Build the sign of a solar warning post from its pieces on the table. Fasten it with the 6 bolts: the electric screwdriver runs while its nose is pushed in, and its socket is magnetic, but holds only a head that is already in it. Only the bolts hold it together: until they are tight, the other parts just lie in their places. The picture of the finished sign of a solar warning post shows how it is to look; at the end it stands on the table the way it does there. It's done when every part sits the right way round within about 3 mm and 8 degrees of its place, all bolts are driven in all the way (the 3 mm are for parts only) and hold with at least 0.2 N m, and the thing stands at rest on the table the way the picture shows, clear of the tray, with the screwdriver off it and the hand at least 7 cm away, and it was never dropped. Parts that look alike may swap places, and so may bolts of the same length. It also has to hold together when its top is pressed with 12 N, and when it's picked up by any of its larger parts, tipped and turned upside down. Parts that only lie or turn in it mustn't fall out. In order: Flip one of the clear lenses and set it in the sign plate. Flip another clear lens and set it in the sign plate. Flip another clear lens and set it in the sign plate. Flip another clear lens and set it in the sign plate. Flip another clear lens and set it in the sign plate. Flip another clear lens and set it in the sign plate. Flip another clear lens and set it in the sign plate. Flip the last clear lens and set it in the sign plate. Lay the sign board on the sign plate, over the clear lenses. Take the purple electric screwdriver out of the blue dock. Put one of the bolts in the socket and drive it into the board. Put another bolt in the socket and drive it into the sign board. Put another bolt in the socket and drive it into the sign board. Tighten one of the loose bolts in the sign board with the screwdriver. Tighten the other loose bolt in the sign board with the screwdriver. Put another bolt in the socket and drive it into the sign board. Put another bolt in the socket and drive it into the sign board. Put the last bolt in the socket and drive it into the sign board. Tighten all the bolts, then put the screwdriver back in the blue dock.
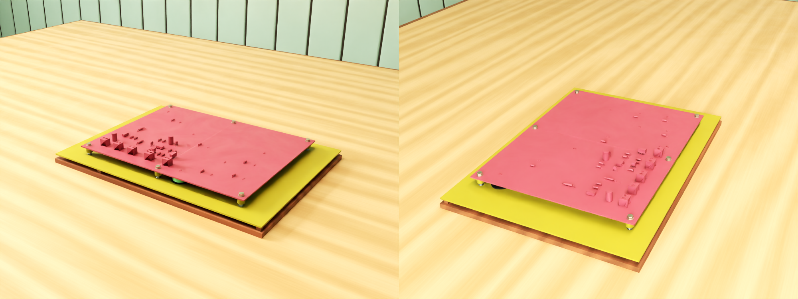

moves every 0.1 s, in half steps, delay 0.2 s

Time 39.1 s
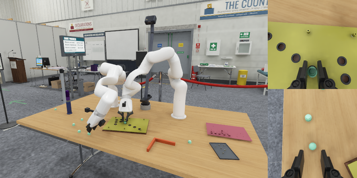C513 R428626496452582530553500585034e459543579 L482628533494582443401500510019e560505568

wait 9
R496500503 L502500502500500500515
R491504506 L502500502500500500505
R482508511
R474516517 L500500500
R474522517 L498496500
R482526513 L498486500
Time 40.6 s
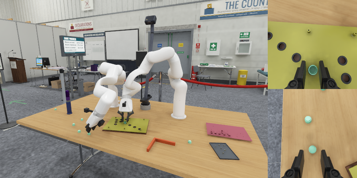C513 R425628498452582530553500585034e459541579 L483628533494582443401500510024e560505568

R489524508 L500476500
R493518505 L502472500
R494512503 L502480500
hold
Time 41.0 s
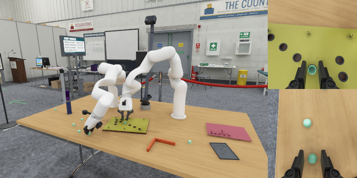C513 R422632500452582531553500585034e458540580 L483624533494582443401500510024e563504568

hold
hold
R502500500500500500476
hold
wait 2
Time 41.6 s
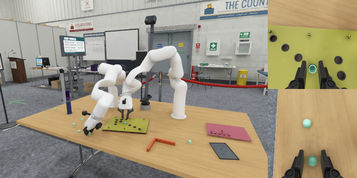C513 R422633500452582531553500585034e458540579 L482623533494582443401500510024e564503569

hold
hold
hold
hold
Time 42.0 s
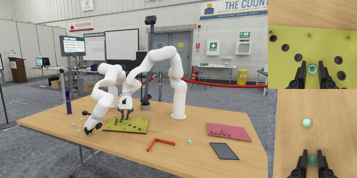C513 R422633500452582531553500585019e458540579 L483623533494582443401500510024e564503569

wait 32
R500498500 L500498500
R498492500 L500490498500502502500
R500482500 L497480496501502504510
R502472500497502496500 L497464492505500507500
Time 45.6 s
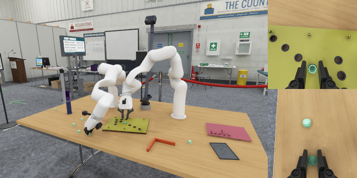C513 R422633500452582531553499585019e458540580 L483623533494582443401500510024e565503569

R510462498494504491500 L494446491510500512500
R518452501487510482500 L493424485514500520500
R529442501479516471500 L495412485519502525500
R539438501470524458500 L492396477521500529500
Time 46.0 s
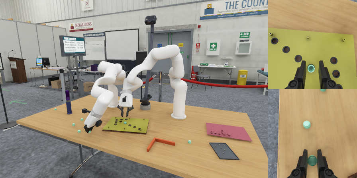C513 R423627500455585529554500584019e457534582 L481614532488584447401493511034e574500569

R549436500464530447500 L492390475524500530500
R559438502463534437500 L490388475526502532500
R563436503464536431500 L491390473528502532500
R566434505467536429500 L490392475530502531500
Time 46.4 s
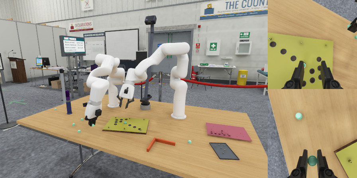C513 R432614500486598514568499573019e450518594 L480593528470587460405471509034e592497571

R563432503471536428500 L488394478529500529500
R563430503475534425500 L490390475529500529500e551506481
R558430504479534425500 L490394475531502527500
R560430504480532420500 L490400467531502527500
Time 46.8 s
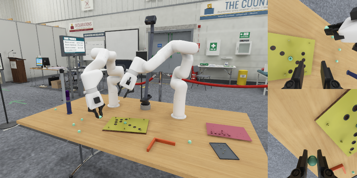C513 R446599501540591487579473555019e443508607 L478569523449584479414448501034e604498570

R555432501483528424500 L489418459533504525500
R549440502488522429500 L486444446533504525500
R538448499490516441500 L484468434535504524500
R527466501493510459500 L483510428534504520500e457500463
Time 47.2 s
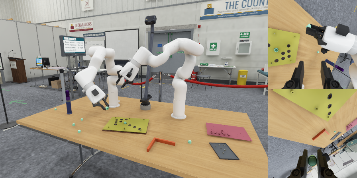C513 R456587501571562468569444546019e439504614 L475552516436577497424436491034e607499564

R518476501495506472500 L482534420534504520500
R510488500 L485558425534502519500
L484556444532504519500e342504548
L487564458530504519500
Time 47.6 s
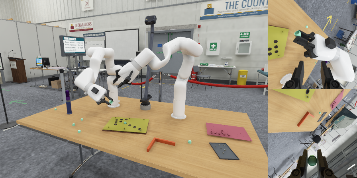C513 R461580502582541461556430544019e438504615 L472555501426565516433430476034e593498560

L490580463530506521500
L496590474530506519500
L499580480527504516500
L500562488522504508500
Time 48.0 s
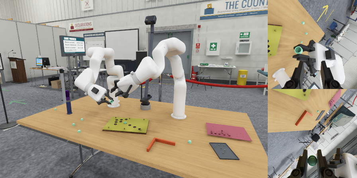C513 R462580502583540461555429544019e438504615 L469568493419550530442427464034e562505563

L503544493515502505500
L501520496
hold
hold
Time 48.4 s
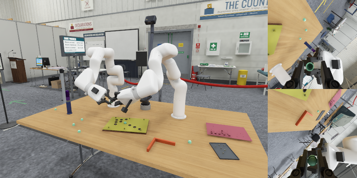C513 R462580502583540461555429544019e438504615 L469579490417540538445429456034e555510558

hold
hold
L500502500
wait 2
L500500502
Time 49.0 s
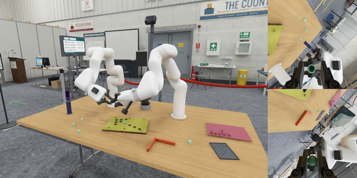C513 R462580502583540461555429544019e438504615 L469580490417540538445429456034e554510558

L497500505500502500500
L490500510e493504505
L483504517
L481504520
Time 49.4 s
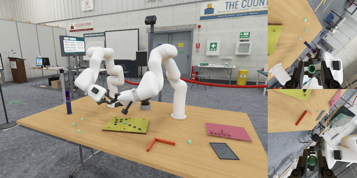C513 R462580502583540461555429544019e438504615 L469580491417540539445429456034e554510558

L486502515
L492500510
hold
L498502502
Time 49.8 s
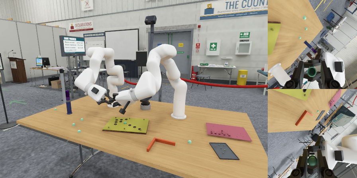C513 R462580502583540461555429544019e438504615 L466580494417540539445429456034e554510560

L500500500500500500476
hold
hold
hold
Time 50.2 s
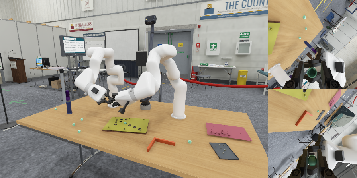C513 R462580502583540461555429544019e438504615 L465581495417540539445429456028e554510560

hold
hold
hold
R500500500
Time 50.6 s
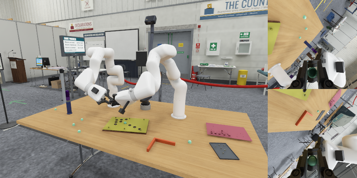C513 R461580502583540461555429544019e438504615 L465581495417540539445429456019e554510560

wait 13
R500500500500500500515
R500500500500500500514
hold
hold
hold
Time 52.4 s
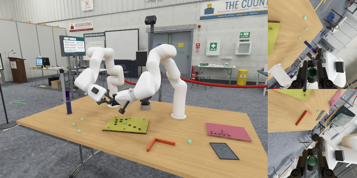C513 R462580502583540461555429544032e438504615 L465580495417540539445429456019e554510560

hold
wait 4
R498500502 L502502498
R493498507 L503502495500500498500
R486498513 L507502495499498496500
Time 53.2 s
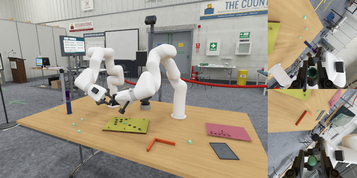C513 R461580502583540461555429544033e438504615 L465581495417540539445429456019e554510560

R486498511 L506500497e513494494
R495500505 Le524488484
Le530488476
R498498500500500500504 Le531486480
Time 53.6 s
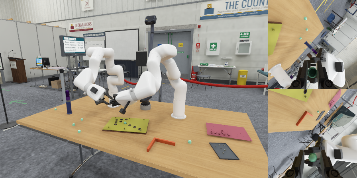C513 R459580504583540461555429544033e438504616 L466581494417542538444430456019e556509558

R484490511 L509508503496496490500e533484494
R464482525 L518520509492494479500
R439474535500500500497 L526534520486488464500
R426472543 L529546529481484450500
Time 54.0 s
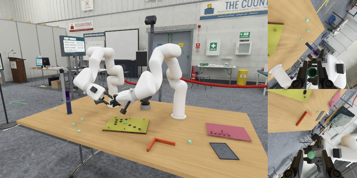C513 R456578506583540461556429544037e437503618 L468583494419547536441432456019e562506557

R414470543 L535556539475478439500
R406474543 L538562546472476432500
R408478540 L537562550468474432500
R411480538 L531558549466474435500
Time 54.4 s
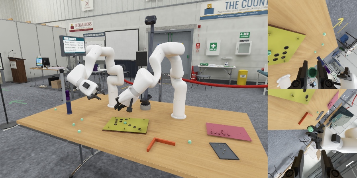C513 R440573514583540461555429544034e435501623 L475594502441579517424453455019e572501565

R427484533 L529556550467472437500
R434486528 L529556552467472439500
R451488521 L535560551465472439500e445520566
R462492517 L539560550463472437500
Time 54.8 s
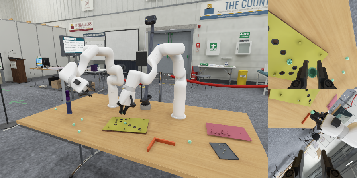C513 R424569521583540461555429544034e432502624 L482606512480597490418478448019e572500571

R479496510 L535558551461474440500
R490498504 L533558541462476446500
L526552532470480456500
R500500500 L521546525478484469500
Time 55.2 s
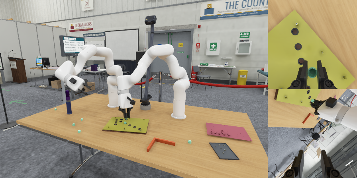C513 R419568524583540461555429544034e430502623 L489618522522591466423495436019e556510588

L513534514486490480500
L507524507
L500512500
hold
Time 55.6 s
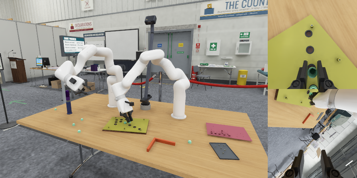C513 R419568524583540461555429544034e430502623 L492625526539582459427500431019e547519596

hold
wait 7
L504502499
L506506497
L506510497
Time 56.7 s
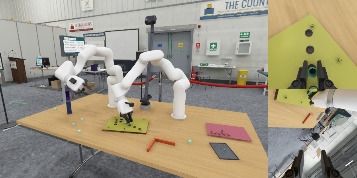C513 R419568524583540461555429544034e430502623 L492626526539582459428500431019e547519596

L502510500
L502510502
L502506500
L500506500
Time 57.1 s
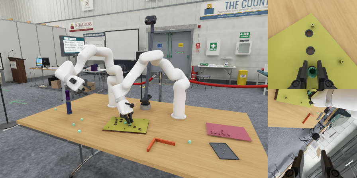C513 R419568524583540461555429544034e430502623 L492628525539582459428500431019e546520596

L500506500
L498506500
L502500500
L502498500
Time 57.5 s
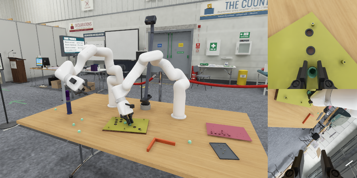C513 R419568524583540461555429544034e430502623 L492629525539582459428500431019e546520596

hold
hold
hold
hold
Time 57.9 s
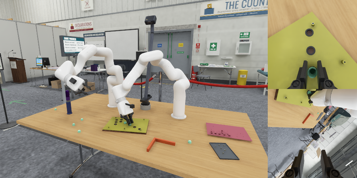C513 R419568524583540461555429544034e430502623 L493628525539582459428500431019e546520596

hold
L498500500500500500514
L498500500500500500505
hold
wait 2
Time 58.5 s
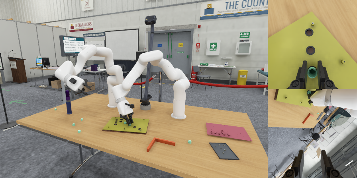C513 R419568524583540461555429544034e430502623 L492628525539582459428500431024e546520596

hold
L500496500
L502486498
L500476498
L500472500
L500478502
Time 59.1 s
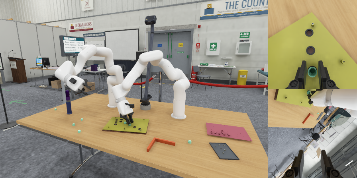C513 R419568524583540461555429544034e430502623 L492626525539582459428500431024e547519596

hold
hold
hold
L500500500
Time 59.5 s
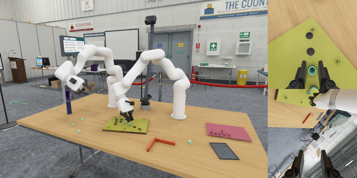C513 R419568524583540461555429544034e430502623 L492623525539582459428500431024e548517595

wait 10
R497510496503498506500 L500496500502500500500
R497522492508496513500 L500490500506500499510
R496538487515490526500 L502484502516500499500
R493554481523486539500 L505482503527500501500
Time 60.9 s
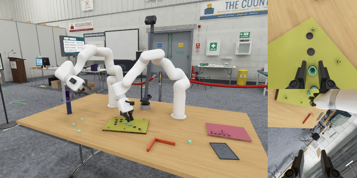C513 R418569523582543462557430543034e430503622 L493623525539583460427501431024e549517595

R489576473531480551500 L507474505541500505500
R486592468537476561500 L506470509554502509500
R486600464540474566500 L497468509566502517500
R482600465540474568500 L490476512569504525500
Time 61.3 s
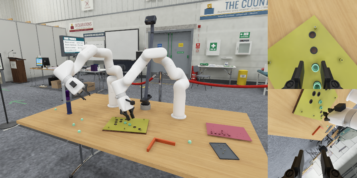C513 R416582519569570481571441539034e430507613 L494618526537590479427515434034e553511584

R479604463541472572500 L476478504569506537500
R481604461543472572500 L465482498565508548500
R479598463543474570500 L453488486557508557500
R480592467542474568500 L445488475546506565500
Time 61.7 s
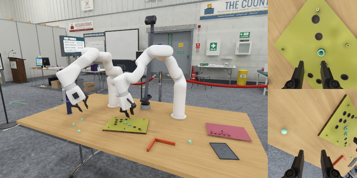C513 R413602512530594514585467541034e434518596 L490613528519596521420527447034e556507571

R484582468537476561500 L444486457537504571500e498506454
R487572470533480551500 L446480444527500574500
R486552478523486539500 L450468436517498574500
R495534485517490526500 L457452430506496572500
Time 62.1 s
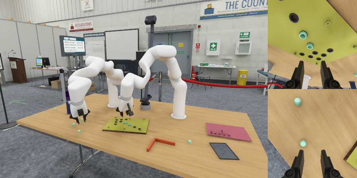C513 R408621504481588543586493551034e442541578 L478610520473582550410497457034e556509561

R496514490509494515500 L465436429499496565500
L475426427496494558500
L481418426491492554500
L490422431488490549500
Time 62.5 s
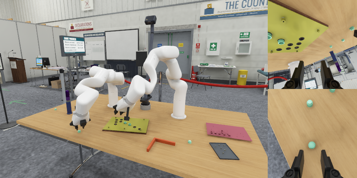C513 R408626502469582548584499555034e444554574 L471600508442564551419463455034e559508554

L494432442489490541500
L498444452491492532500e510496496
R500500500 L498460466492494524500
L498476478495496515500
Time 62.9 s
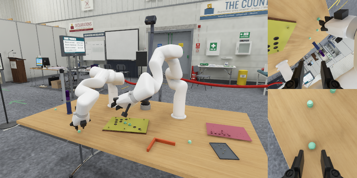C513 R407626502469582548584500555034e444554574 L469584494422546542438436455034e563507552

L498488490
L499494494
hold
hold
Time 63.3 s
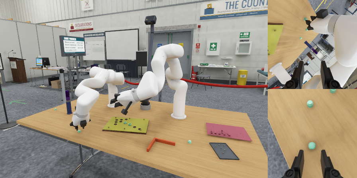C513 R407626502469582548584500555034e444554574 L469580490417540539445429456034e563507551

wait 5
R498500500
R497502505
R492504512
R487510518
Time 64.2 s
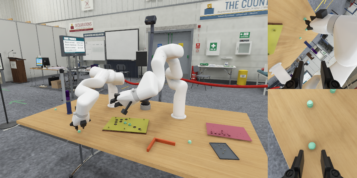C513 R407626503469582548584499555034e444553574 L469580490417540539445430456034e563507551

R484514523
R484520523
R489520518
R492522514
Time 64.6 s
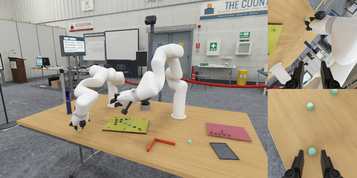C513 R404629507469582549584499555034e444547576 L469580490417540539445430456034e563507551

R495518507
R496514503
R498510502
R500506502
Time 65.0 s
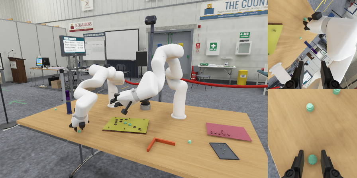C513 R403632509469582548584500555034e445546576 L469580490417540539445430456034e563507551

hold
R502500498500500500476
hold
hold
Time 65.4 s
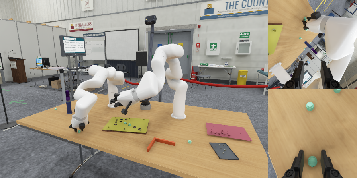C513 R403633509469582548584500555034e445546576 L469580490417540539445430456034e563507551

hold
hold
hold
hold
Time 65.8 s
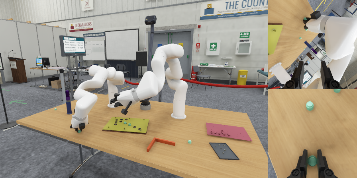C513 R403633509469582549584499555019e445546576 L469580490417540539445430456034e563507551

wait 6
R500498500
R500492502
R500482502498500498500
R504470501497500496500
